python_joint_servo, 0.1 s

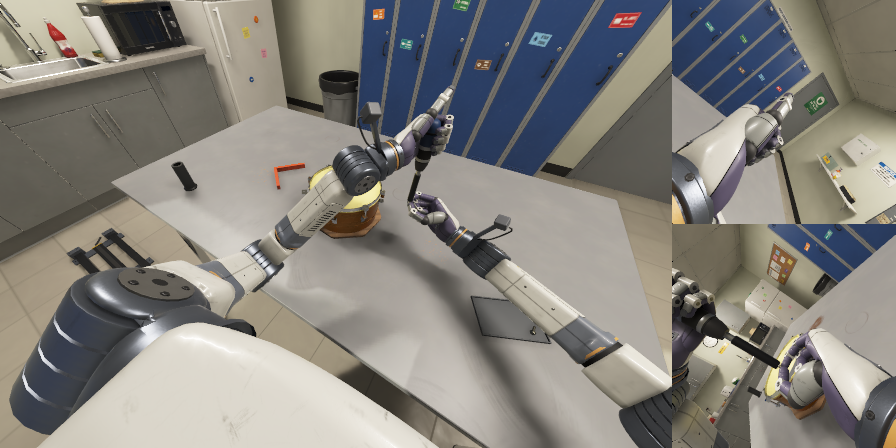R joints 57 23 -78 78 8 24 146, 575 121 168, -34 93 13, 94 34 2, 0, tips 19 41 105, 19 53 107, 6 45 63, -10 43 56, -22 42 51. L joints 34 24 -22 119 29 -37 101, 597 57 366, 33 -94 11, -93 -35 -13, 0, tips 66 -95 80, 21 -37 69, 5 -34 67, -12 -32 65, -27 -37 69. Torso joints 609. Base. Head 32 48. Camera 117 42 560, 57 36 -74, 54 -84 0
right.servo_j([1.002, 0.397, -1.368, 1.357, 0.147, 0.416, 2.555])
right.gripper.move(0.000)
right.move_thumb(0.019, 0.041, 0.105)
right.move_index(0.019, 0.053, 0.107)
right.move_middle(0.006, 0.045, 0.063)
right.move_ring(-0.010, 0.043, 0.056)
right.move_little(-0.022, 0.042, 0.051)
left.servo_j([0.586, 0.414, -0.377, 2.078, 0.502, -0.645, 1.755])
left.gripper.move(0.000)
left.move_thumb(0.066, -0.095, 0.080)
left.move_index(0.021, -0.037, 0.069)
left.move_middle(0.005, -0.034, 0.067)
left.move_ring(-0.012, -0.032, 0.065)
left.move_little(-0.027, -0.037, 0.069)
torso.move(0.609)
base.move(0.000, 0.000, 0.000)
head.move(0.566, 0.831)

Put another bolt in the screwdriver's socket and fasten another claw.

right.servo_j([1.001, 0.397, -1.368, 1.357, 0.147, 0.417, 2.554])
right.move_thumb(0.019, 0.046, 0.103)
right.move_index(0.020, 0.047, 0.102)
right.move_ring(-0.011, 0.043, 0.056)
right.move_little(-0.021, 0.041, 0.051)
left.servo_j([0.592, 0.418, -0.379, 2.080, 0.505, -0.654, 1.755])
left.move_thumb(0.064, -0.096, 0.080)
left.move_index(0.022, -0.038, 0.066)
left.move_middle(0.005, -0.037, 0.061)
left.move_ring(-0.012, -0.035, 0.061)
left.move_little(-0.027, -0.038, 0.067)
